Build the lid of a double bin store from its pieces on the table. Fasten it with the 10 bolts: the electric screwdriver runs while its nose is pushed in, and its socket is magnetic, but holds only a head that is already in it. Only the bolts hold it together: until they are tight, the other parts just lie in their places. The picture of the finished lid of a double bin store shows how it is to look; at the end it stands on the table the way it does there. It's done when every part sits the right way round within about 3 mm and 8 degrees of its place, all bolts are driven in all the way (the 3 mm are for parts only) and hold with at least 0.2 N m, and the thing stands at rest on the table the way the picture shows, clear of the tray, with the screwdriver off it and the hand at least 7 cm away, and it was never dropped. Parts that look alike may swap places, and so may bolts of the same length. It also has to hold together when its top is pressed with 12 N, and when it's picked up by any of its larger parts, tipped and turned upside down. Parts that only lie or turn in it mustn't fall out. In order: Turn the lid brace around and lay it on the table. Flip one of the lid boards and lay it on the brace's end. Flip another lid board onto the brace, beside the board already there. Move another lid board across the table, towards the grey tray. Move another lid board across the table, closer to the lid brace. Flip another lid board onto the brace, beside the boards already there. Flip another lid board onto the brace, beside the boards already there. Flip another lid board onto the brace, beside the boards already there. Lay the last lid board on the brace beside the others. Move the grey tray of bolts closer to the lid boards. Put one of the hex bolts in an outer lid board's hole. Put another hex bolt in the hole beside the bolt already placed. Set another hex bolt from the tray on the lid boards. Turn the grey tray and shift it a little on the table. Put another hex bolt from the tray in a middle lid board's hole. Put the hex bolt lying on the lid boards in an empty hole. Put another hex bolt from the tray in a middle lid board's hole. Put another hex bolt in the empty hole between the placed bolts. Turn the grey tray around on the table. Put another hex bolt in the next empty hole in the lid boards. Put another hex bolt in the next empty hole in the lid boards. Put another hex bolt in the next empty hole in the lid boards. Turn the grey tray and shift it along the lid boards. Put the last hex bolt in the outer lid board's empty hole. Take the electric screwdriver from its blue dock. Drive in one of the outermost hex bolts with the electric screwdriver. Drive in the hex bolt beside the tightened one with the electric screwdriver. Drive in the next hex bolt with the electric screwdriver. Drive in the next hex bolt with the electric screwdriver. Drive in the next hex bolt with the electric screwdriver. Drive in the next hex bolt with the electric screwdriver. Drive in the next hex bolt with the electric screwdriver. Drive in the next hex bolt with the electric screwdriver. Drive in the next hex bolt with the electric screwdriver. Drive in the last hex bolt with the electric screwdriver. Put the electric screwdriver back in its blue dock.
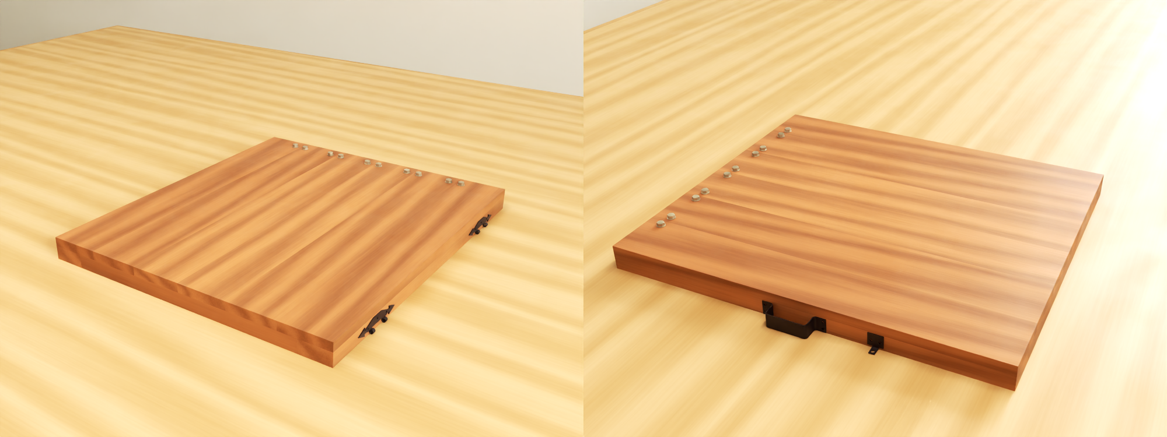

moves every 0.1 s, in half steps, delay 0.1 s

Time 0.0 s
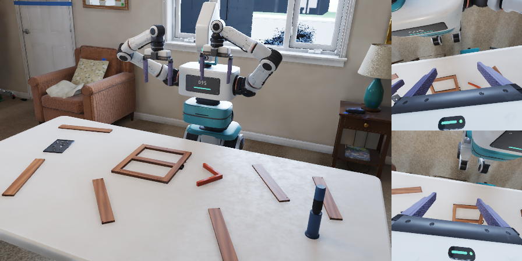C522 R455616705500600500593500463128e405584749 L529607686499600500593501463128e593574669

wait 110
R500498500 L500498500
R500488500 L500488500e500488500
R500474500e500474500 L500474500e500474500
R500462500e500460500 L500462500e500460500
R500452500e500450500 L500452500e500450500
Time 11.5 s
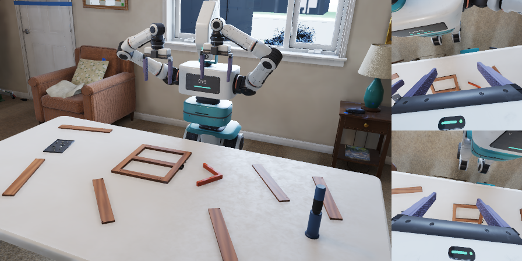C522 R455613705500600500593500463128e405581749 L529603686499600500593501463128e593572670

R500444500e498442501 L500444500e501442497
R500438500e497436499 L500438500e501436497
R500438500e495434497 L500438500e503432495
R500442500e492434496 L500442500e503432491
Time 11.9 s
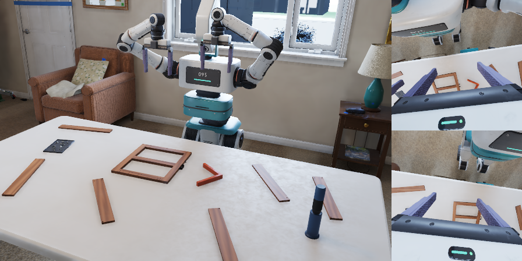C522 R454599705500600500593500463128e406566750 L529589686499600500593501463128e593557671

R500448500e488438495 L500448500e503436484
R500458500e485446494 L500456500e502444480
R500470500e485458492 L500470500e501456479
R500484500e485474494 L500484500e502472480
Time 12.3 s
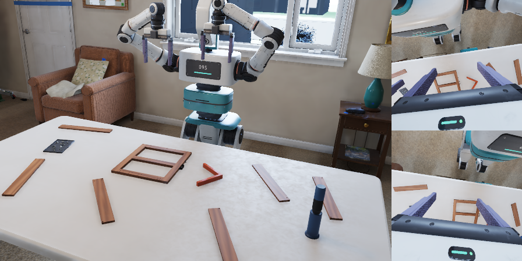C522 R455589705500600500593500463128e406558750 L529579686499600500593501463128e593549672

L500496500
hold
hold
R500498500
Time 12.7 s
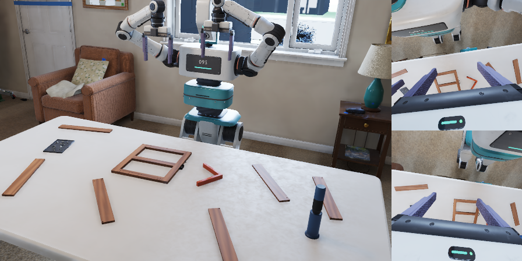C522 R455588705500600500593500463128e405555749 L529578686499600500593501463128e593546670

hold
hold
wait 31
R501500497 L502500499 B500500506
R508500491500496500500 L511500501500496500500 B500500521
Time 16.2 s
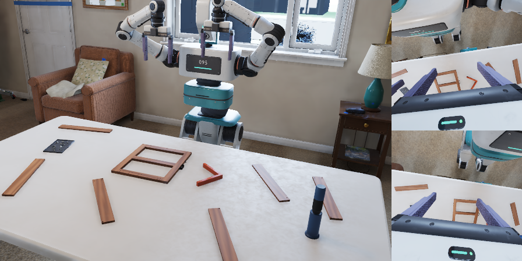C522 R455587705500600500593500463128e405555749 L529578686499600500593501463128e593546670

R519500479500492500500 L523500501500492500500 B500500539
R529500471500488500500 L534500500500488500500e534496509 B500500549
R526500475500490500500 L530500503500490500500 B500500549
R510500492 B500500538
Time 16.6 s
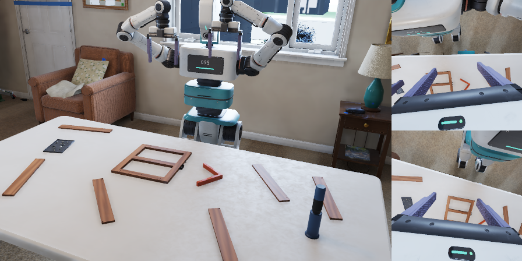C522 R465587694500600500597500478128e410554733 L541578687499600500598501478128e606546678

R489500508500502500500 L490500500500502500500 B500500520
R473500520500508500500 L471498494500510500500
R469500524498512500500 L467500493500512500500
R476500517500510500500 L477500495500508500500
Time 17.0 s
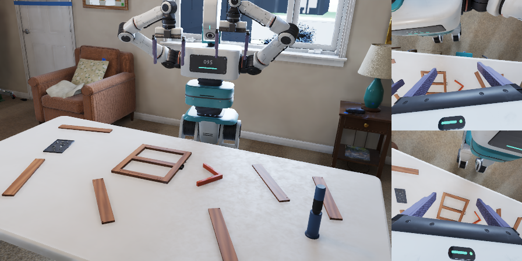C522 R468587691500600500598500483128e410554726 L544577688499600500598501483128e610545683

R489500510 L490500497500504500500
hold
hold
hold
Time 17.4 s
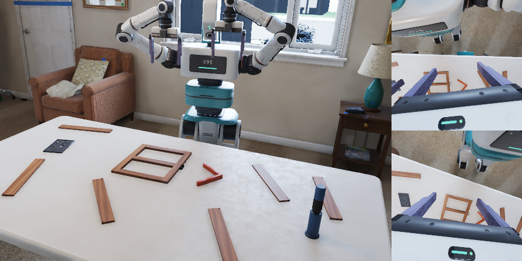C522 R466587693500600500598500480128e409555727 L542578688499600500598501480128e609545683

hold
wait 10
R497504496500504500460
R494516487500512500460e497498506
R490532473500524500460
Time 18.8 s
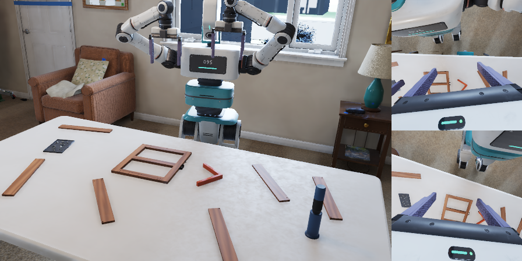C522 R465588692500600500597500477128e409555727 L542577688499600500598501480128e609545683

R486550460500540500500
R483564448500550500460
R482570444498552500468
R482572444498554500500e493520491
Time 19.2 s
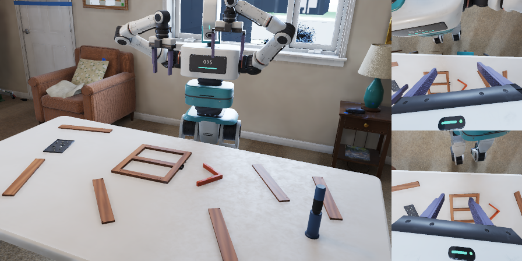C522 R462602681500600500583500444062e407560726 L542578688499600500598501480128e609545683

R479576440498556500500
R479578436498558500500
R479576438498558500500
R482568444498558500500
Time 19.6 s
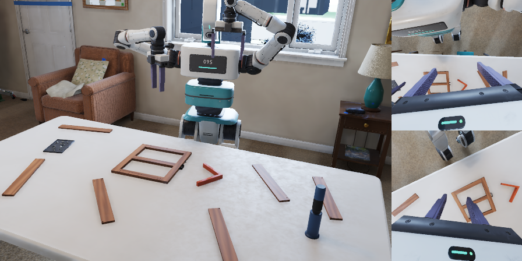C522 R458617669500600500555501417062e407563723 L542578688499600500598501480128e609545683

R487550451498560500500e508510485
R492536461498560500500
R500526472498558500500
R503522477498558500500
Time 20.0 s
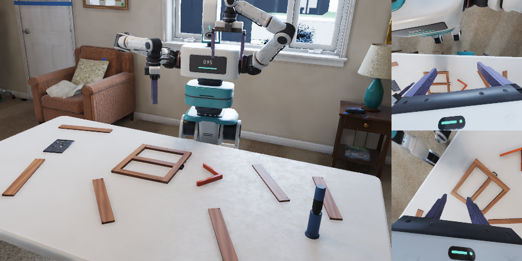C522 R455628659500600500507500400062e409567717 L542577688499600500598501480128e609545683

R503520477498560500500
R503520475498562500500
R503520475498562500500e512494488
R501518476500562500500
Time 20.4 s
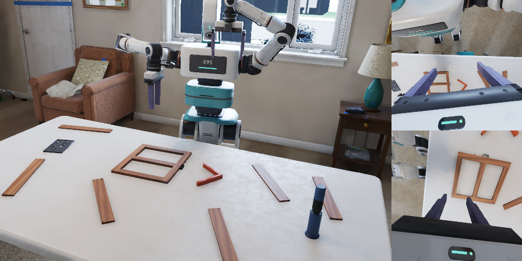C522 R456633654499600500460500408062e412567714 L542577688499600500598501480128e609545683

R501516478500564500500
R503518475498564500500
R505520475498562500500
R505520477500560500500
